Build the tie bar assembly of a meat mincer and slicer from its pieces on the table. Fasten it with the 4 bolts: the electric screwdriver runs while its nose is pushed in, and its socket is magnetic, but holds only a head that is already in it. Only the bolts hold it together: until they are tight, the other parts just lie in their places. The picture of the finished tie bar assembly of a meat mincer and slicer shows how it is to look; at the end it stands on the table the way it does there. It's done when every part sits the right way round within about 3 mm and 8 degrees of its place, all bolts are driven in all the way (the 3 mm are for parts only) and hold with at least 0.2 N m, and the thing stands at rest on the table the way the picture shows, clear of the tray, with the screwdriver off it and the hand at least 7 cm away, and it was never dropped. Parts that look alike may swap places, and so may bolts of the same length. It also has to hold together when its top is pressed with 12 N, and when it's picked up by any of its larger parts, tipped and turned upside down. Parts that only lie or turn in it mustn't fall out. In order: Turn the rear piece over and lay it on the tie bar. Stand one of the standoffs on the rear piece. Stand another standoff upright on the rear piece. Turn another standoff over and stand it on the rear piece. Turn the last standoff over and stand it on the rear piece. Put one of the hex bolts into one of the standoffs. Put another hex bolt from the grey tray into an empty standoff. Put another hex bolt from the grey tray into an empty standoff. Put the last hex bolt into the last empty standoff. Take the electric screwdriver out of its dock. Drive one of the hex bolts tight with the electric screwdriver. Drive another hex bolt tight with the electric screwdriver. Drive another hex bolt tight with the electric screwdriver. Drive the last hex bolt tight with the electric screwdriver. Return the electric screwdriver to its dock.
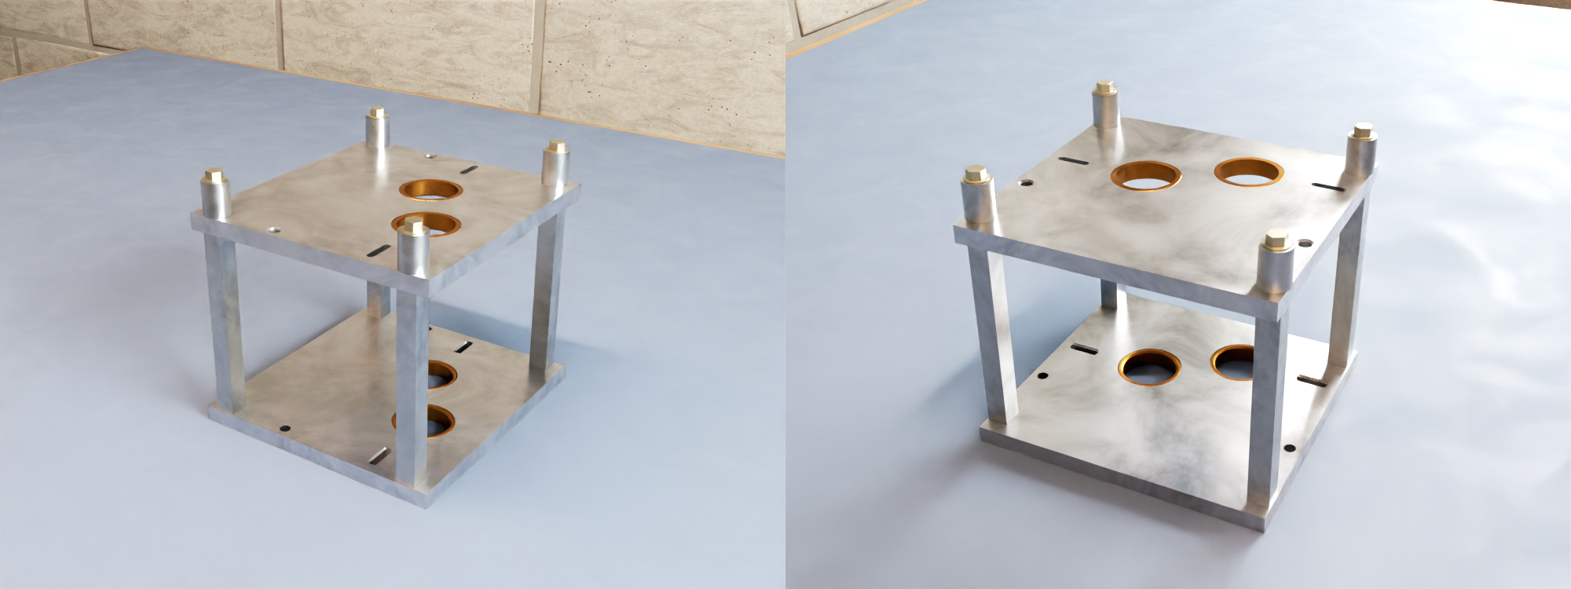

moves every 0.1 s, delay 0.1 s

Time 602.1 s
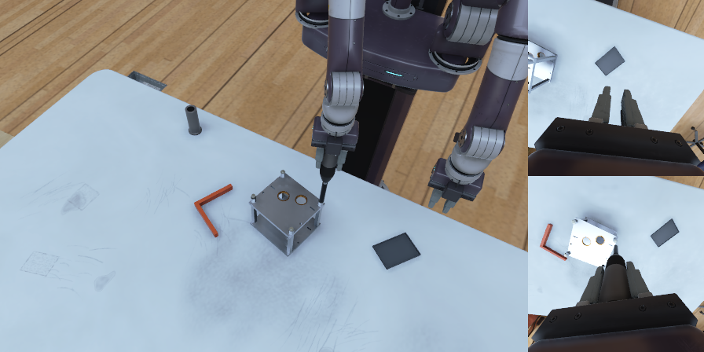C554 R536697398500600496599500485038e536593453 L600708377500600500591500458022e608592416

R501501507502500499500
R501501506
R500502504
R500501502
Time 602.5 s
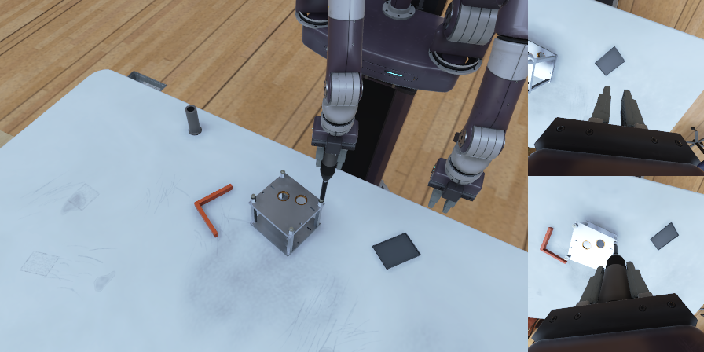C554 R537699400500600498599499485038e536593452 L600708377500600500591500458022e608592416

hold
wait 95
R499498502
R499499503
R499499503
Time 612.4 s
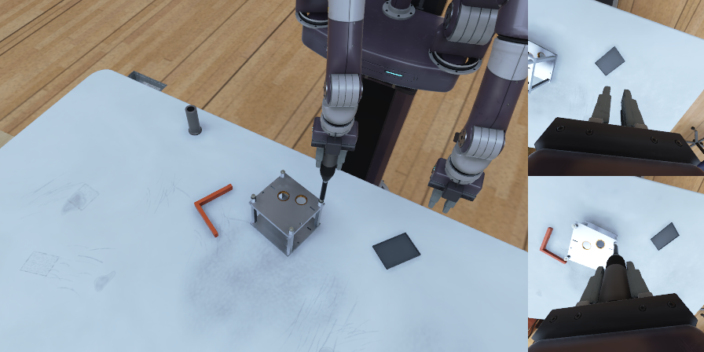C554 R537699400500600498599499485038e536593452 L600708377500600500591500458022e608592416

hold
R500499502
hold
R500499501
R499499501
